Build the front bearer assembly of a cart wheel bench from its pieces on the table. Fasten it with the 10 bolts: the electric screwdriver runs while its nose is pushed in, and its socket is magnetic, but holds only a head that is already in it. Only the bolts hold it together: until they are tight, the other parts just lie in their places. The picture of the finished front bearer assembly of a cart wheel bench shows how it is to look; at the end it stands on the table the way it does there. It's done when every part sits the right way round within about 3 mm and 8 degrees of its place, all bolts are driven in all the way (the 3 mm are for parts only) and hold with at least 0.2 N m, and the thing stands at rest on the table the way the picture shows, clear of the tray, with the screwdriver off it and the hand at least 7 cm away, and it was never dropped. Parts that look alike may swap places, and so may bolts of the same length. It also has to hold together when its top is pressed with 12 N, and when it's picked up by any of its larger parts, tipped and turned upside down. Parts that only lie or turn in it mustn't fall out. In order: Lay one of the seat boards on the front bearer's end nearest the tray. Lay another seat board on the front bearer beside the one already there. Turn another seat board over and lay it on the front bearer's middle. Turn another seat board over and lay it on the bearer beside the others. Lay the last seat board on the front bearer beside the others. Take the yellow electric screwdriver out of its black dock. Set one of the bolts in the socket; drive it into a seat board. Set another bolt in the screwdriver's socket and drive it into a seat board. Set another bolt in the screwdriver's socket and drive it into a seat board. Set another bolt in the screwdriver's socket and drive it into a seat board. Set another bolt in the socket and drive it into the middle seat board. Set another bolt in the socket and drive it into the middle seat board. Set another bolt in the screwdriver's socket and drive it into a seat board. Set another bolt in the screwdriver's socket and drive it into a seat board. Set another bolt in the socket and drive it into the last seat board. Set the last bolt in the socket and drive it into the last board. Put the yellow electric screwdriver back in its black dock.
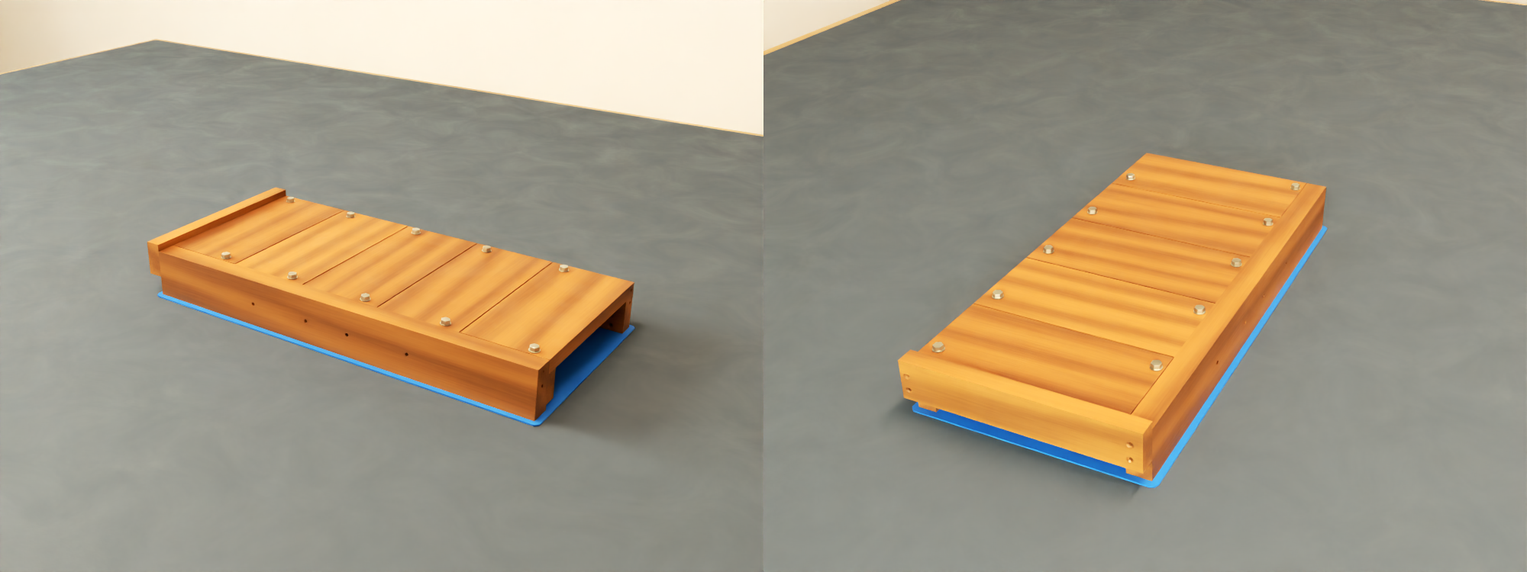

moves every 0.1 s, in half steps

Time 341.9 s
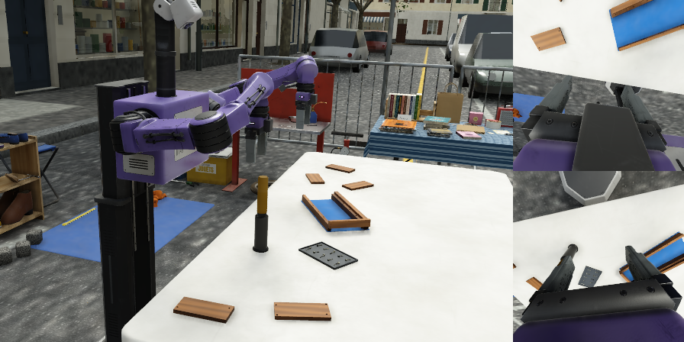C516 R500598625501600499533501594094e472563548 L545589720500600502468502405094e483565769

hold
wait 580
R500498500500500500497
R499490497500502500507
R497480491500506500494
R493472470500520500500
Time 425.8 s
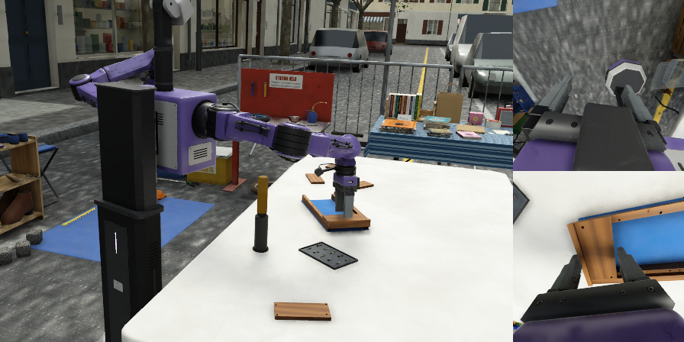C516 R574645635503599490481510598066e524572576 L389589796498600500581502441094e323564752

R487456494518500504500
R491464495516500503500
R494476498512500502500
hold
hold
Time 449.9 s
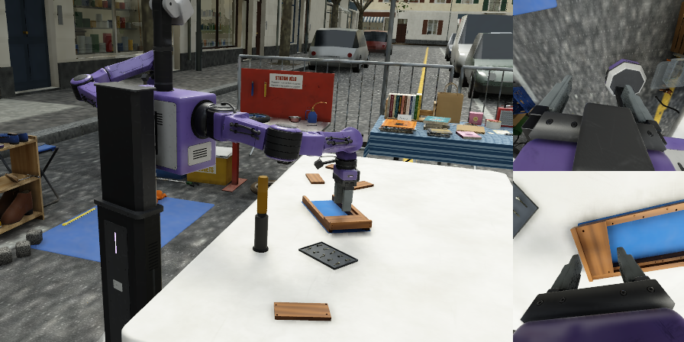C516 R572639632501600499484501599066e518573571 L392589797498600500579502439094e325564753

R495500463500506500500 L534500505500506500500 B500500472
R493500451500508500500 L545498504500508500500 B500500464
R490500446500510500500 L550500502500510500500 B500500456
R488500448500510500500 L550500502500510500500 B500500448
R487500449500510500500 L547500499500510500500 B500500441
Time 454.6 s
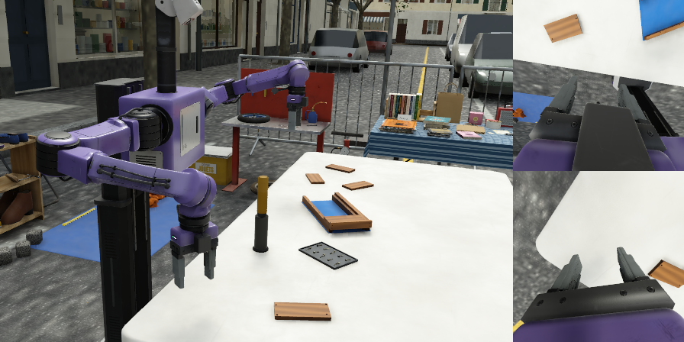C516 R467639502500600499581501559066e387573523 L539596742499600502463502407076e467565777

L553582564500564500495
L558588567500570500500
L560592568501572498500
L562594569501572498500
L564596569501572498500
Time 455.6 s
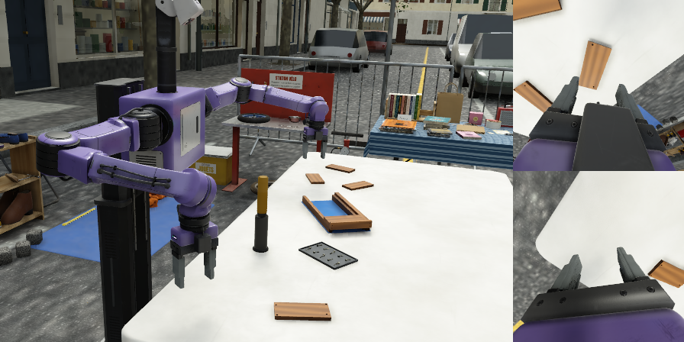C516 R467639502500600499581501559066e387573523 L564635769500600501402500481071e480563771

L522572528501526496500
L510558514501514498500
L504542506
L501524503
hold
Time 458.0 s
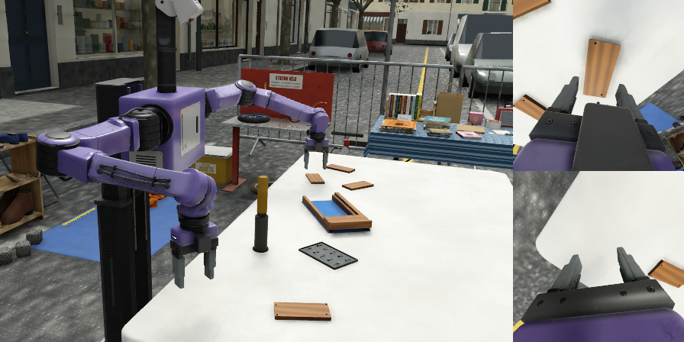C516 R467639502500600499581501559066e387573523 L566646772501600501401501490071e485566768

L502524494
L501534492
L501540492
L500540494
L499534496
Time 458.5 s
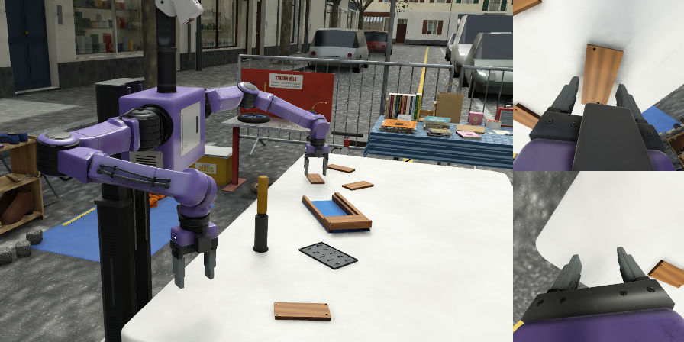C516 R467639502500600499581501559066e387573523 L566653770501600501401501490071e487568766

L499526497
L498518499
L500512500
hold
hold
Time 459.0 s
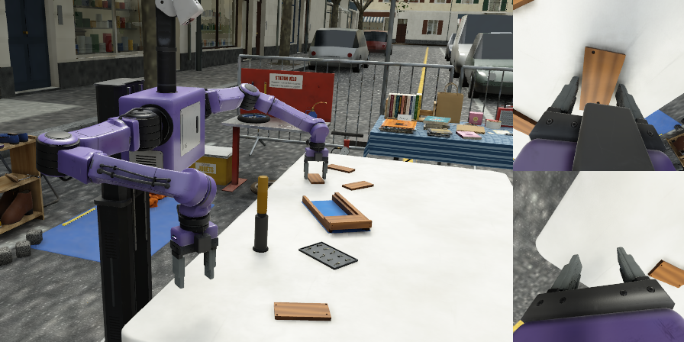C516 R467639502500600499581501559066e387573523 L566656770501600501401501490071e488569766

hold
L500500500500500500460
L500500500500500500460
L500500500500500500460
L500500500500500500490
L500500500500500500490
L500500500500500500490
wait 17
L498498499
L498492499
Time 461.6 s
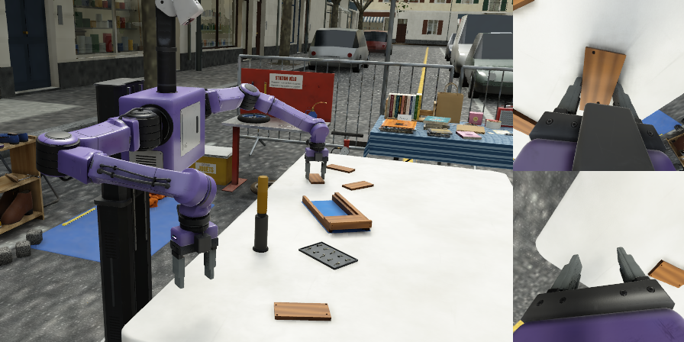C516 R467639502500600499581501559066e387573523 L566656770501600501401501490058e488569766

L500478500
L500460500
L501442498500502500500
L501424492500508500500
L501422477500524500500
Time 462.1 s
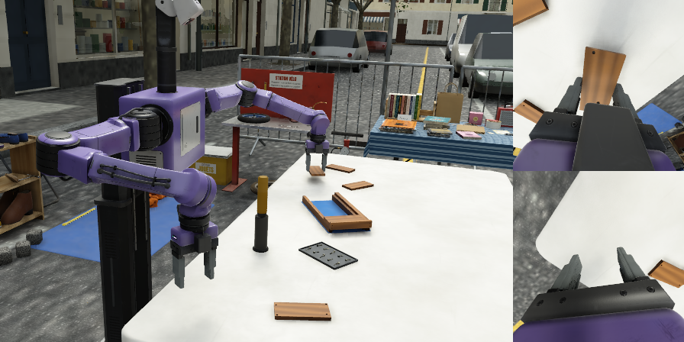C516 R467639502500600499581501559066e387573523 L566645769501600501400501493058e486566767

L503430459500544500500
L502452435500570500500
L505472413498594499500
L504488398498610499500
L506494392498618499500
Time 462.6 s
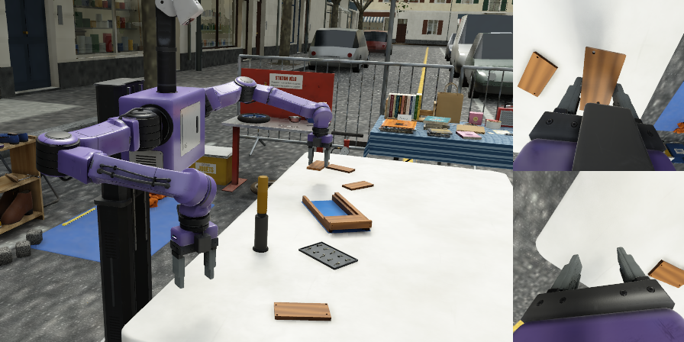C516 R467639502500600499581501559066e387573523 L567637753502600500414502551058e485562767

L504496392498620499500
L505496390498620499500
L505498390498620499500
L505498388497620497500
L506498386497622497500
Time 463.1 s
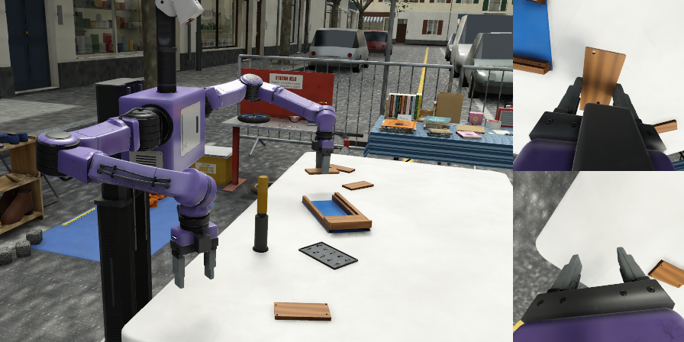C516 R467639502500600499581501559066e387573523 L568637730502600497486503599058e492559761

L506498386497622497500
L505498388499620497500
L505498390499620496500
L505498390497620495500
L505498388497620495500
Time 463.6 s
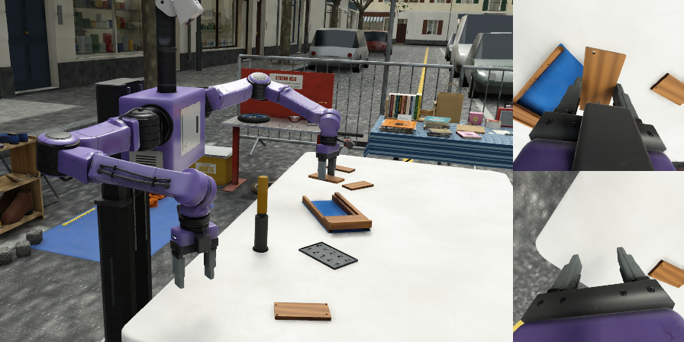C516 R467639502500600499581501559066e387573523 L569636706501600496569503572058e500556751

L507498389497620495500
L507498389499622496500
L507498389499622496500
L505496388499622496500
L507496389499620496500
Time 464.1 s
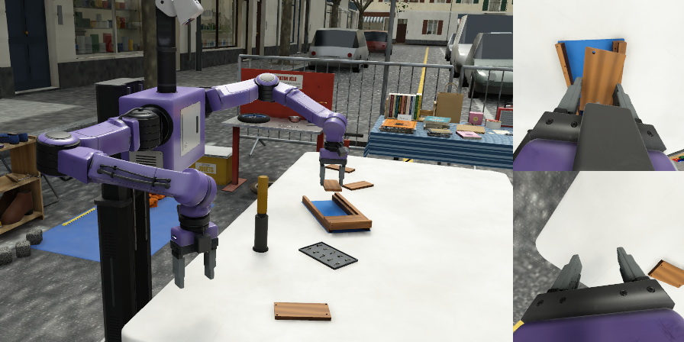C516 R467639502500600499581501559066e387573523 L570636682499600495600500490058e508556737

L508496391498620493500
L508496391498620493500
L508498391498620493500
L507500395500616494500
L507504403500608494500
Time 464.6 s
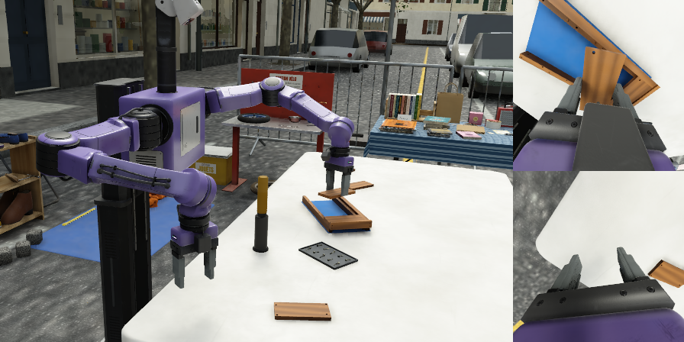C516 R467639502500600499581501559066e387573523 L572636659499600496556497417058e514557720

L505512422499588496500
L502524444499564496500
L500536466499540497500
L499542485
L499538496
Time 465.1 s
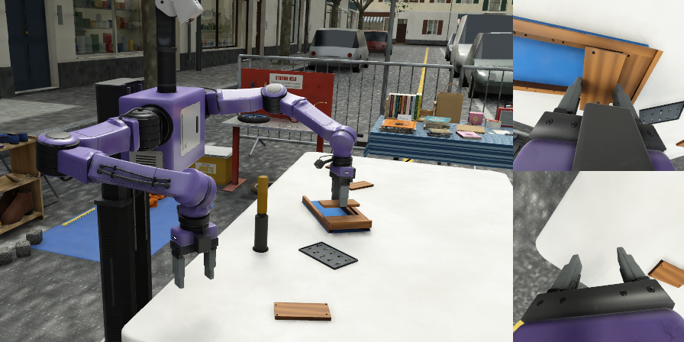C516 R467639502500600499581501559066e387573523 L572642649499600495520496402058e516562709

L500530500
L500518500
hold
hold
hold
hold
hold
hold
L500500500
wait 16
L498500499
L499504497498500499500
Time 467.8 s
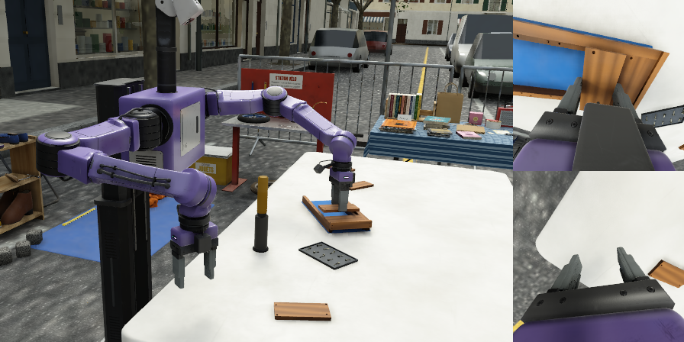C516 R467639502500600499581501559066e387573523 L572645649500600495520496402058e516565709

L497506497496500499500
L497510495496500499500
L497512495496500499500
L497512497
L498510499
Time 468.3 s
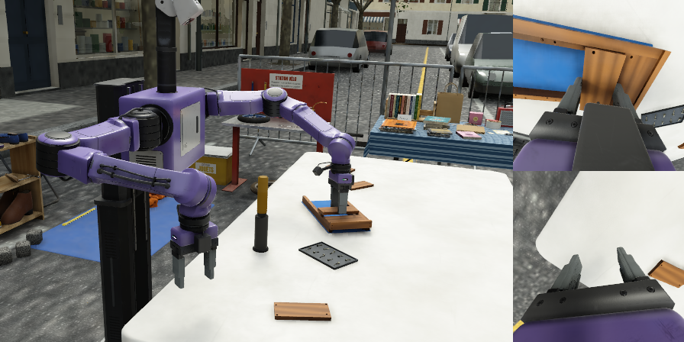C516 R467639502500600499581501559066e387573523 L572647648500600493520493402058e516566710

L500508500
L502506501
hold
L503502499
L501502498
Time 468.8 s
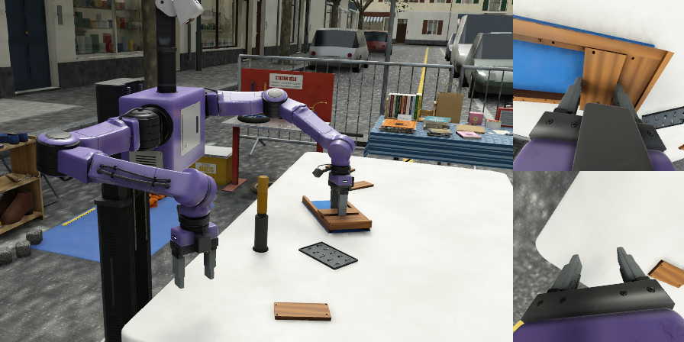C516 R467639502500600499581501559066e387573523 L572649648500600493521493402058e516567709

L501504498
L500504500
L500504500
L500504500
L498504499
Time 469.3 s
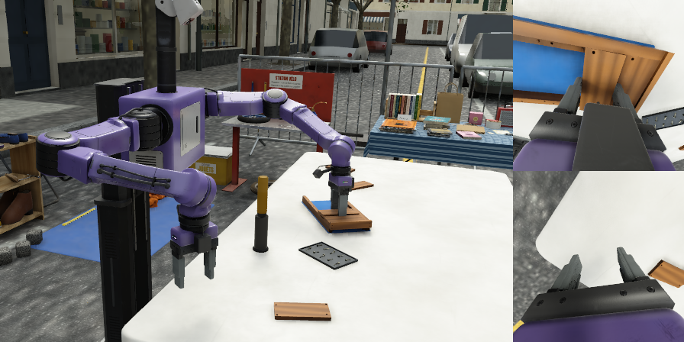C516 R467639502500600499581501559066e387573523 L572649648500600493520493402058e516567709

hold
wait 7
L498504499500500500514
L498504499500500500508
hold
L499504502
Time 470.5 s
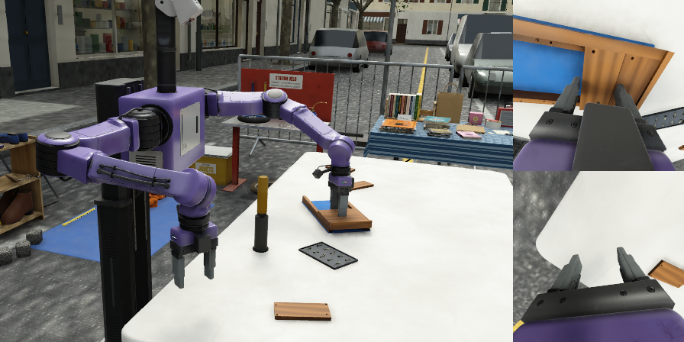C516 R467639502500600499581501559066e387573523 L572649647500600493520493402066e516567709

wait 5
L499500502
L499496502
L497484501502500501500
L496470499506500502500
L491456497508500501500
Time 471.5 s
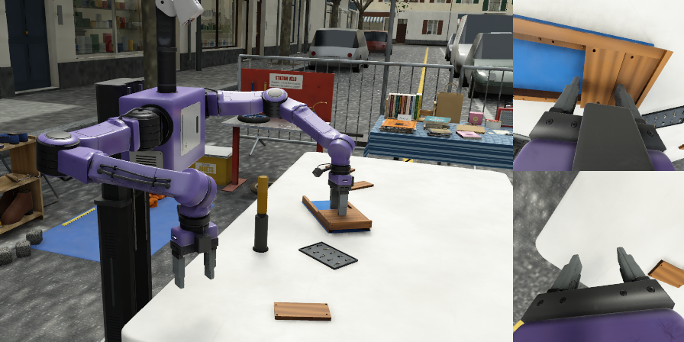C516 R467639502500600499581501559066e387573523 L572647648500600494520494402066e516566709

L487448496512498502500
L487454496512498502500
L490464499509500503500
L496480501506500502500
L497490501
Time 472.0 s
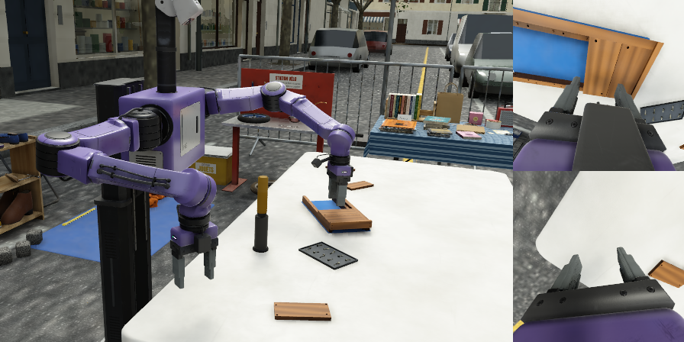C516 R467639502500600499581501559066e387573523 L569639647499600501521501402066e515560707

hold
hold
hold
hold
hold
hold
hold
hold
hold
hold
hold
L500500500
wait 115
R500496500 L500498500
R502486501 L498488499
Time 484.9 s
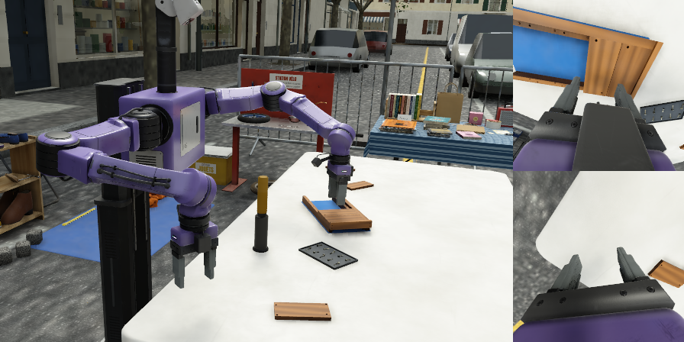C516 R467638502500600499581501559066e387573523 L569638647499600501521501402066e515560707

R506474500500506500504 L496474499497500501504
R521464501500520500500 L489452501489498503500
R540460500500540500500 L479434501477494505500
R571470502500566500500 L462420500461490508500
R594484503500588500500 L448414498449488513500
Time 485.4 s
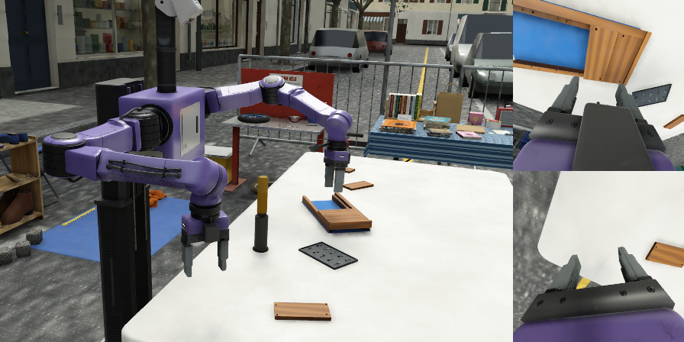C516 R475632502500600499594501535070e392573520 L565626647496599486525487404070e514555715

R614500506499606502500 L437410498437486517500
R623510505499616502500 L433410499430484521500
R627514504500620500500 L432408503427484524500
R627516504498620499500 L431406505424484526500
R627514504498622499500 L428402508425486528500
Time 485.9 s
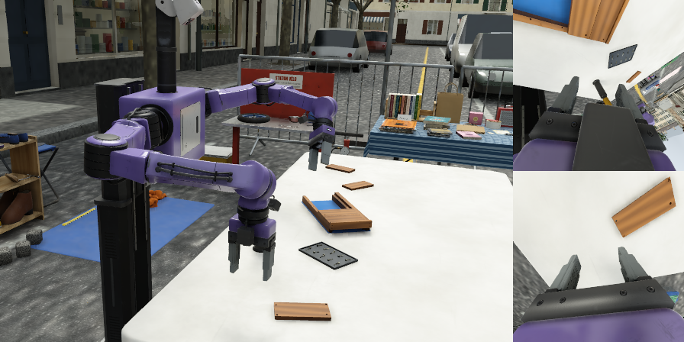C516 R501634502498600500588502452070e417571515 L551607647487578439540448425070e506560744

R627516504498622499500 L425402509425488530500
R626514501499622497500e627506518 L425400511427490531500
R622516500499616497500 L427400510426490533500e432550579
R610520498498604499500e611518532 L429400510426492533500
R593526499498586499500 L434402510429494531500e441530552
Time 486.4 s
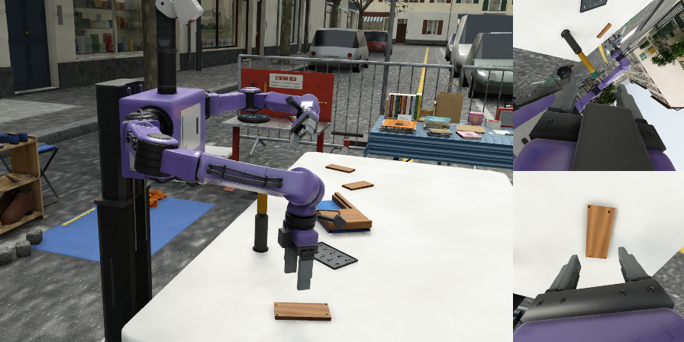C516 R527637502498600500522501402070e444571519 L535586649480532407559428463070e492571763

R561542499498560499500 L442418502438496528500
R538544500499536497500 L453432489450498524500
R515544499499518497500 L464456474465500516500e493530502
R505534497e505520504 L474474464480500510500
R500520500 L484488465490500505500
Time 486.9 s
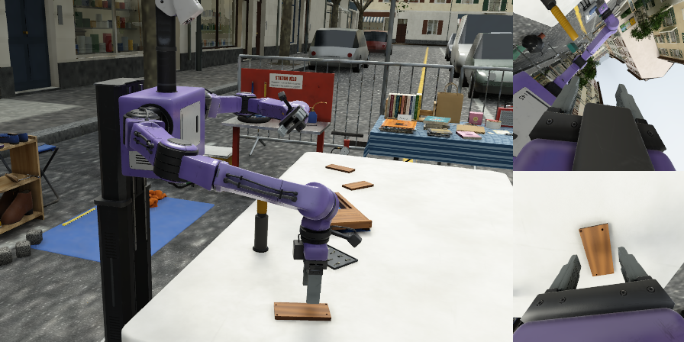C516 R534645503499600500500500400070e454575523 L526575645479502402569429484070e487577767

L490496473
L495498484
hold
hold
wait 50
R502502501
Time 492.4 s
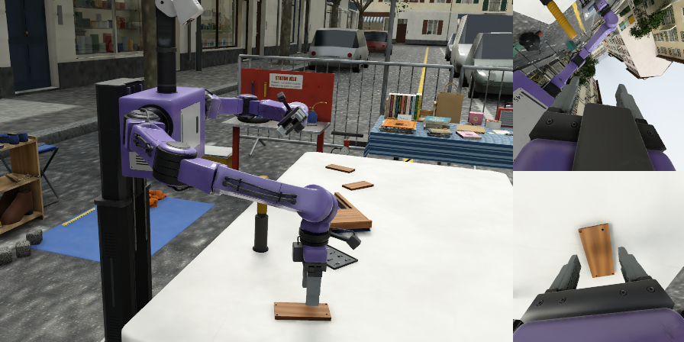C516 R533646503499600500500500400070e454576523 L525575642479500402569429485070e489578765

R506506502
R512514502
R518522502
R520530502
R518534502
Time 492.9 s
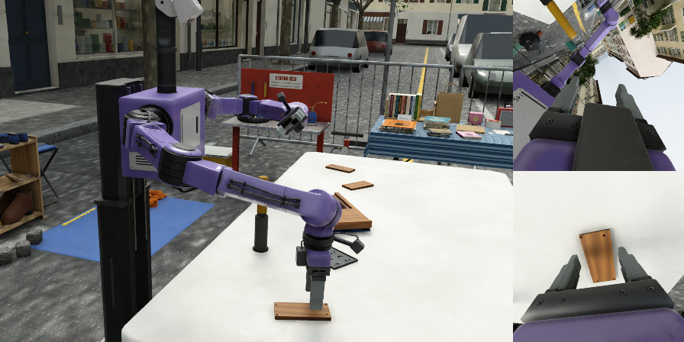C516 R536649503499600500500500400070e457578525 L525575642479500402569429485070e489578765

R512534502
R506530500
R504526501
R502522501
R503516499
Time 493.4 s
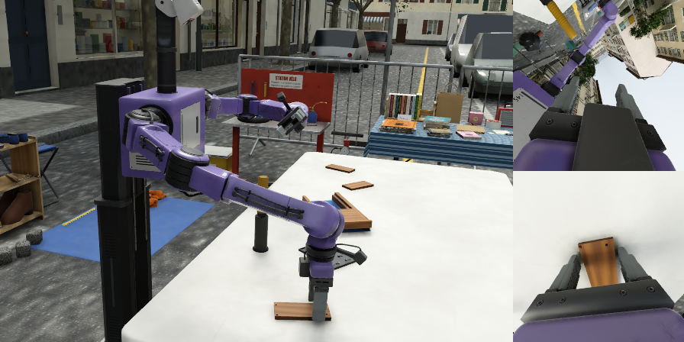C516 R538656503499600500500500400070e461581528 L525575642479500402569429485070e489578765

R501512498
hold
hold
R500500500
R500500500500500500460
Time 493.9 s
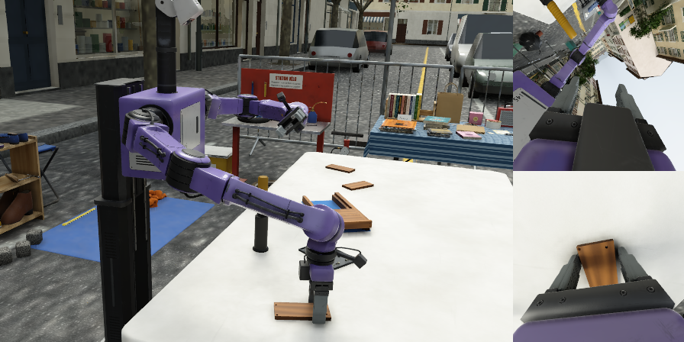C516 R538657503499600500500500400070e461582528 L525575642479500402569429485070e489578765

R500500500500500500460
R500500500500500500460
R500500500500500500490
R500500500500500500490
R500500500500500500490
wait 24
R500496500
R500490500
R500476500
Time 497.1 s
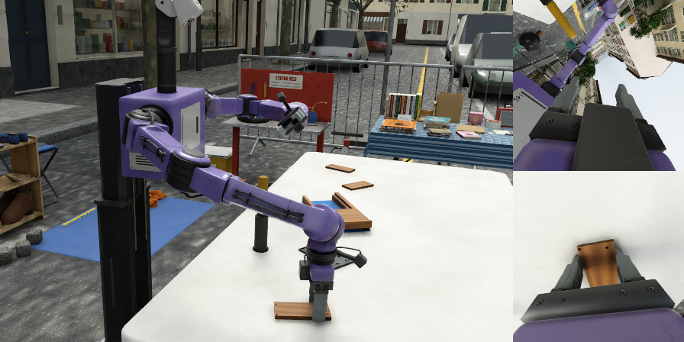C516 R538657503499600500500500400058e461582528 L525575642479500402569429485070e489578765

R500458500
R501434503
R501412503
R501394503
R499380502
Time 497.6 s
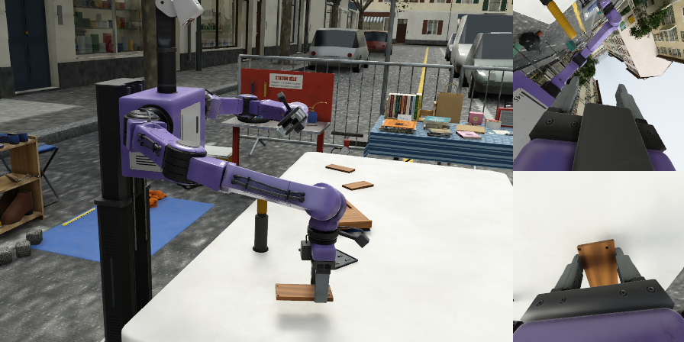C516 R538643503499600500500500400058e459575526 L525575642479500402569429485070e489578765

R497374501
R497374501
R499374502
R499372502
R501372504
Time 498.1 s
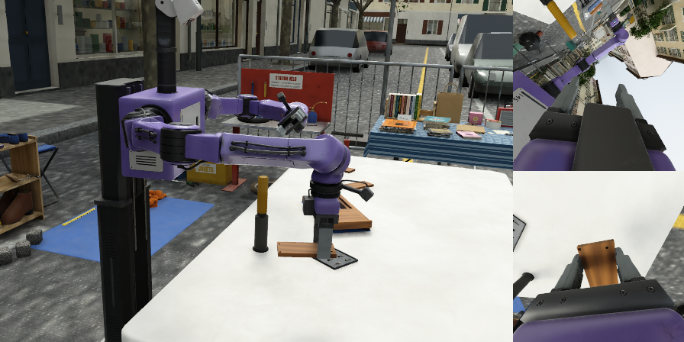C516 R538616503500600500500500400058e457564525 L525575642479500402569429485070e489579765

R500374506502500501500
R499388521507502498500
R498408544516502497500
R496438577527504496500
R493466605537504495500e476510484
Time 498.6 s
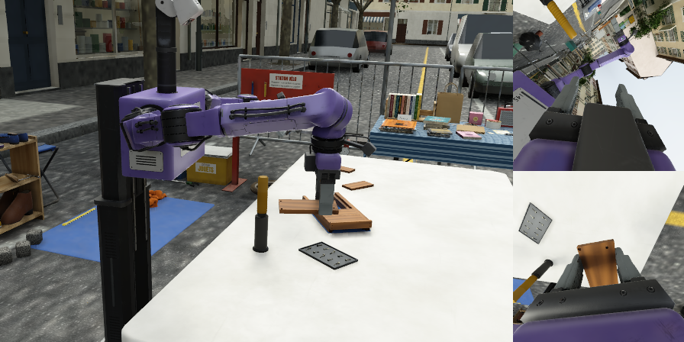C516 R538593510501600508498508400058e458555527 L525575642479500402569429485070e489578765

R493484624544506493500 Le500506500
R494492633549506493500
R495494637549506493500
R496492642551506493500
R495492644551504493500
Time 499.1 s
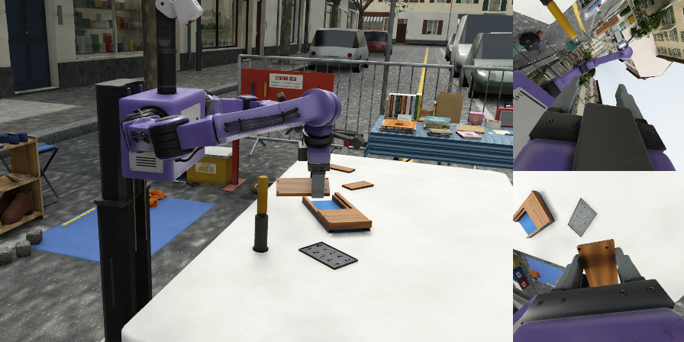C516 R537591538508592539496540408058e452562523 L525575642479500402569429485070e489579765

R495492644552504494500
R496490642552504494500
R496490640552506496500
R496488640552506496500
R494488639552506496500
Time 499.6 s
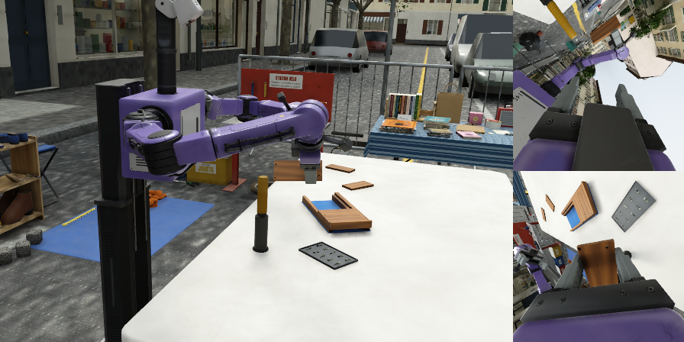C516 R536590568513571569495570429058e449570521 L525575642479500402569429485070e489579765

R493488637552504494500
R494488635552504496500
R494490633552504496500
R496490633552504496500
R494490633552504496500
